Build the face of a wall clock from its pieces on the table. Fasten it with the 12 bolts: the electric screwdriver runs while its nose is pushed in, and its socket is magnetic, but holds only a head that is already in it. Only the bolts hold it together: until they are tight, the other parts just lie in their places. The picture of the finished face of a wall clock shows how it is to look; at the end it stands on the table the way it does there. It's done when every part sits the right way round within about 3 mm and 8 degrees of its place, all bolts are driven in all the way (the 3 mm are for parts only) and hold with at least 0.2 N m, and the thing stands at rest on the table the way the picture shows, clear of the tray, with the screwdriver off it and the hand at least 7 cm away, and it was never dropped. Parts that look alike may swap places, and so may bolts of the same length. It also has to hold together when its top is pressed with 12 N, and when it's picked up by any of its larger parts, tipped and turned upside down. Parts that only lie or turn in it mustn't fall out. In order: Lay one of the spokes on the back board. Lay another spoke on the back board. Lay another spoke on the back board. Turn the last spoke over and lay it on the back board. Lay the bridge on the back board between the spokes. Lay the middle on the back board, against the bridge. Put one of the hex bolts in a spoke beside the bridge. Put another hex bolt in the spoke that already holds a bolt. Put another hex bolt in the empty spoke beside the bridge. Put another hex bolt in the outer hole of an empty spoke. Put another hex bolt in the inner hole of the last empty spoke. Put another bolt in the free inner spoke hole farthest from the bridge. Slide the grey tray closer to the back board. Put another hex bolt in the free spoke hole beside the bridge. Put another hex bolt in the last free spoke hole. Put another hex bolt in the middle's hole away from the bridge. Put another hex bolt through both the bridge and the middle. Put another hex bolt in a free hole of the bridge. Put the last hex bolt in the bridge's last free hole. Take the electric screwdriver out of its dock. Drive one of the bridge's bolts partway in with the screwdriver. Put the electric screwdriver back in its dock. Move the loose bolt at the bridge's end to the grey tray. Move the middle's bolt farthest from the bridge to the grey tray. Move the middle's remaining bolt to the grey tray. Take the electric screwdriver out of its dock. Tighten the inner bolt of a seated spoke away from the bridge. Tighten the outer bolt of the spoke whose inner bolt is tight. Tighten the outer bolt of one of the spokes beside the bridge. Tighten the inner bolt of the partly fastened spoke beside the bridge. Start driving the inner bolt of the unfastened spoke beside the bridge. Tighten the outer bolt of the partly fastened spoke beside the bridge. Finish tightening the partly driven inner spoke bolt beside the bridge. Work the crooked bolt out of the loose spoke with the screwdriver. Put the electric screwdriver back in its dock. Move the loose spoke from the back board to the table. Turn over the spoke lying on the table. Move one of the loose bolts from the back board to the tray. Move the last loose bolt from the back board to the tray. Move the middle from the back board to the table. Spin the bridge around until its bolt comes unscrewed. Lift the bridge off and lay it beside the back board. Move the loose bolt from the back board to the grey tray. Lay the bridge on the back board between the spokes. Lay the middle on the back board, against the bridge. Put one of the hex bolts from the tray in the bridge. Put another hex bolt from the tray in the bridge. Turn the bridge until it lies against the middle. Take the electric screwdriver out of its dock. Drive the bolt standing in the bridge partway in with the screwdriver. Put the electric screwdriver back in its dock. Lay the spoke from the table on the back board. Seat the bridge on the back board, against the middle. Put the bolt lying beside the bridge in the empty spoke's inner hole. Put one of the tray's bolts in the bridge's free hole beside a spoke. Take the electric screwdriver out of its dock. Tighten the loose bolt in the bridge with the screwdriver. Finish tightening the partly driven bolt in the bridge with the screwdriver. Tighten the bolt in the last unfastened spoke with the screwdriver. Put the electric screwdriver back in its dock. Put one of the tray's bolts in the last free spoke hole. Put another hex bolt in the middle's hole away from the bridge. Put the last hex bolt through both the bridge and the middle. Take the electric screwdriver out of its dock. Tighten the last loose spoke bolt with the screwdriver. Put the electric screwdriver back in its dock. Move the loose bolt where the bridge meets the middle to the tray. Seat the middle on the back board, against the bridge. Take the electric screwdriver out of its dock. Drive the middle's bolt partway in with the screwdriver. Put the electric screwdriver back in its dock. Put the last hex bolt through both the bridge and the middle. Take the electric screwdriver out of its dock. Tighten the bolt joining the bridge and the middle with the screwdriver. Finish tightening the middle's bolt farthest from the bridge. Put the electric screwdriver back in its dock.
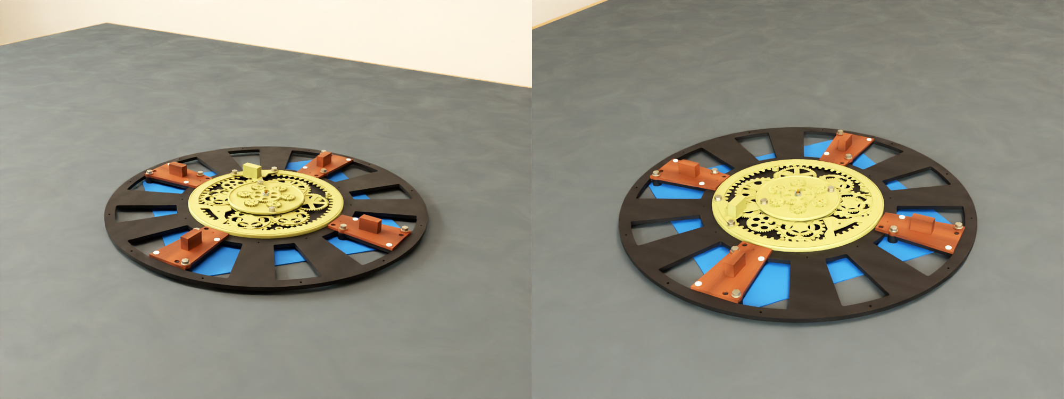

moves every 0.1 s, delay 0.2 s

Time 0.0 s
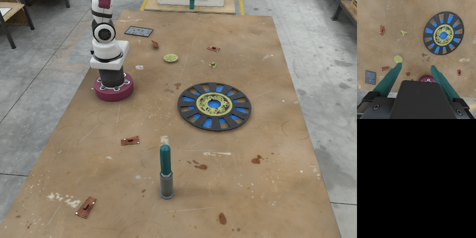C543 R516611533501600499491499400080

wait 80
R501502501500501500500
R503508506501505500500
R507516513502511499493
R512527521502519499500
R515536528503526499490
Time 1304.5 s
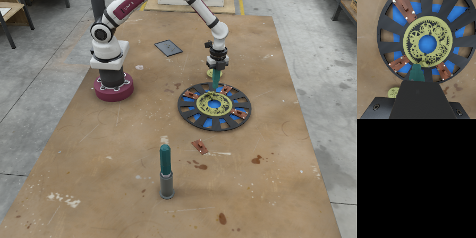C543 R542687499500600496405499468000

R500502500
R500500500500500500500
R500500500
hold
hold
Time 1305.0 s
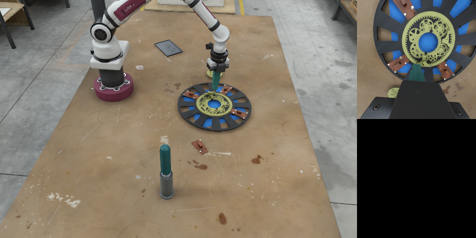C543 R541689500499600498405498469000

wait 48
R501502501
R502504502
R503507503500500499500
R503507503
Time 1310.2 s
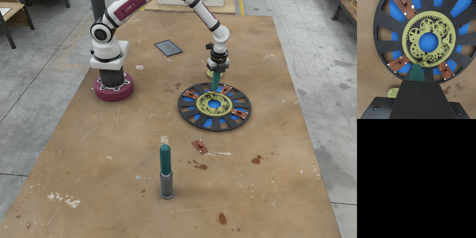C543 R541689500499600498405498468000

R502506502
hold
R500501500
hold
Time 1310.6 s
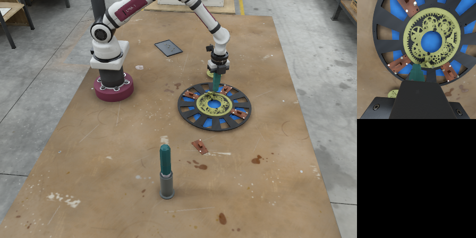C543 R542692501500600498405499468000

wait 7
R500501500
hold
R500501500
R500501500
R500501500
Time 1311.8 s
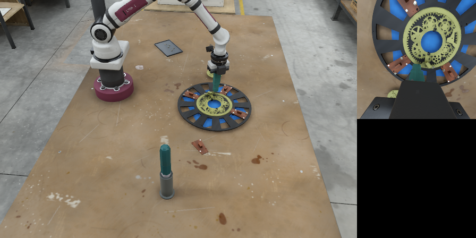C543 R542692501500600498405499468000

R500501500
R500501500
R500501500
R500501500
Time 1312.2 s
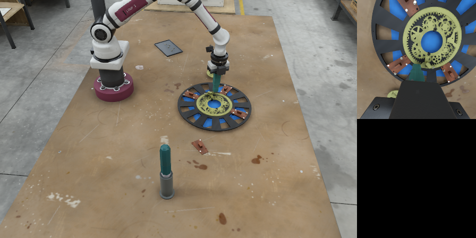C543 R542693501500600498405499468000

R500501500
R500501500
hold
hold
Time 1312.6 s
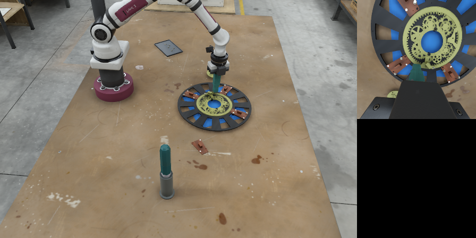C543 R542693501500600498405499468000

hold
hold
hold
hold
hold
hold
hold
hold
hold
hold
R500502500
hold
R500502500
R500503500
hold
R500504500
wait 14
R500505500
hold
R500506500
hold
hold
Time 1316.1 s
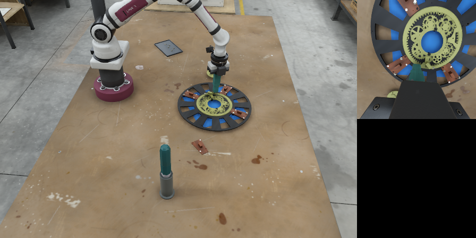C543 R542693501500600498405499468000

hold
hold
hold
hold
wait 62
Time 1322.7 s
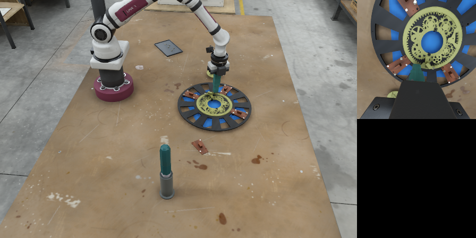C543 R543693501500600498405499468000

hold
hold
hold
hold
hold
hold
hold
hold
hold
hold
hold
hold
hold
hold
hold
hold
hold
hold
hold
hold
hold
hold
hold
hold
hold
R499506500
hold
R498506500
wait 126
R497506500
R497506499
R496506499
hold
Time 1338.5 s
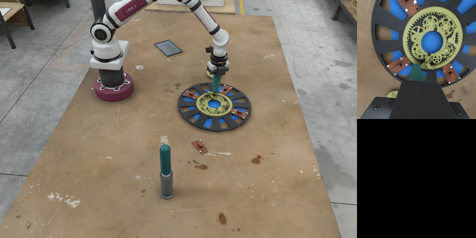C543 R542693501500600498405500468000

R495506499
hold
R494506499
hold
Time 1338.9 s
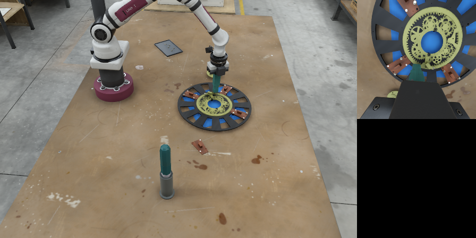C543 R542693500501600498405501468000

hold
hold
hold
hold
hold
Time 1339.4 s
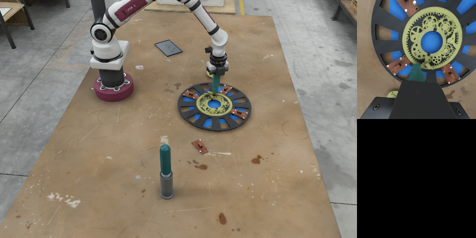C543 R542693500502600498405501468000

hold
hold
hold
hold
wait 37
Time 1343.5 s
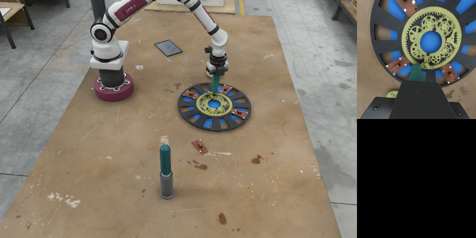C543 R542693500501600498405500468000

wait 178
R499506500500500500500
hold
hold
hold
hold
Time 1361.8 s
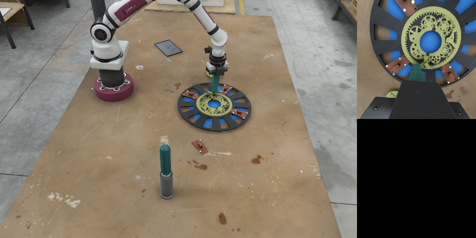C543 R541693500501600498405500468000

hold
hold
hold
hold
hold
hold
hold
hold
R499505501
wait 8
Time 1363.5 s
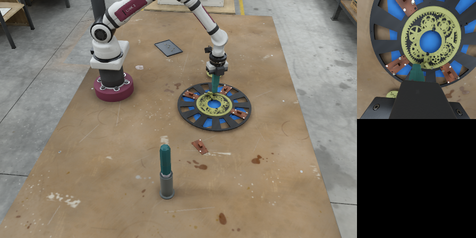C543 R541693500501600498405500468000

hold
hold
hold
hold
hold
R499504500
hold
hold
hold
hold
hold
hold
hold
hold
hold
hold
hold
R500504500
hold
R500503500
hold
hold
hold
hold
hold
hold
hold
hold
hold
hold
hold
R500502500
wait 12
R500501500
hold
hold
hold
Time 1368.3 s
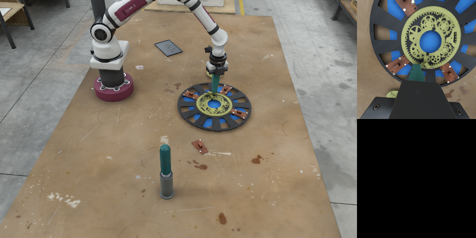C543 R541693500501600498405500468000

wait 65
R500502500500499501500
R499502502500495501500
R498502504500489500500
R498502505500486500500
R497502506500485501500
R497502506500484501500
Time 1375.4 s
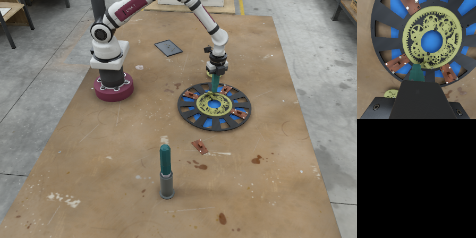C543 R541693501500600498408499461000

R496502505501484500500
R496502505501484500500
R496502505500484500500
R495502505500484500500
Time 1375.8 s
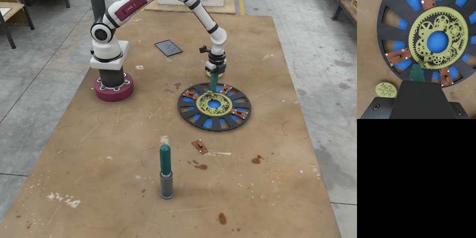C543 R540693503500600498419499442000

R495502505500484501500
R495502505500485501500
R494502504500485500500
R494502504500484500500
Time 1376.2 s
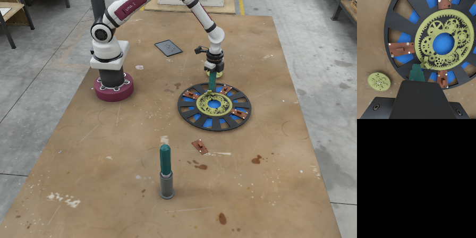C543 R539693505501600499432500427000

R494503504500484501500
R494502503500484501500
R494502503501485501500
R493503503501485500500
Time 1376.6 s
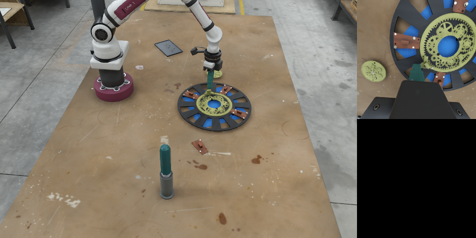C543 R537693506501600498452499412000

R493502502500485500500
R495502501500488501500
hold
hold
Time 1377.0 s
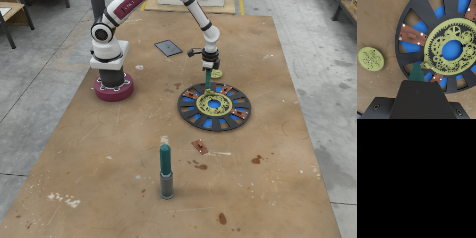C543 R535693507502600499472500404000

hold
R499503500
hold
hold
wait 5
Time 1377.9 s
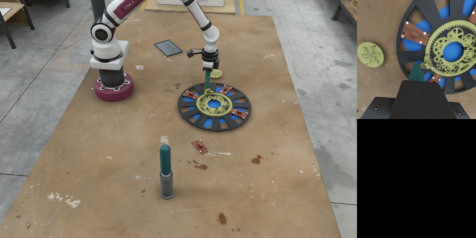C543 R534693508501600500477500403000

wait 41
R499502500498500500500
R499502500496501501500
R499503500495501501500
R499503500495501501500
R499503500495500501500
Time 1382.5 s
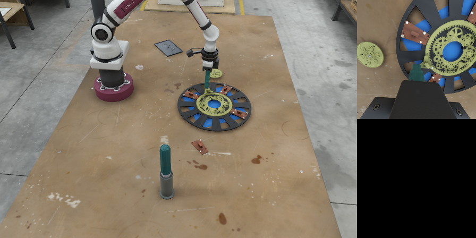C543 R534693508501600497477497403000

R499503500496500502500
R499503500497500501500
hold
hold
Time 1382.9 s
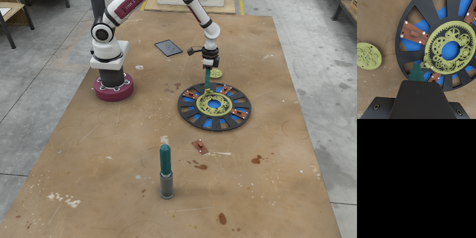C543 R534693508499599489477489403000

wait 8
R499504500
hold
hold
hold
